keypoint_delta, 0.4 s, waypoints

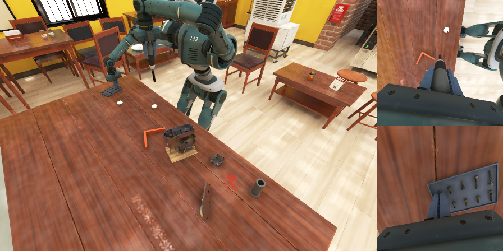R -589 751 1229, 1 100 0, -59 1 -81, 3. L -188 337 851, 1 100 -1, 85 0 53, 30. Base. Camera 766, 0 70 72, 100 -1 0

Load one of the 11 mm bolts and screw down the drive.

R502485499497500497502500504 L500499500474500484526500516
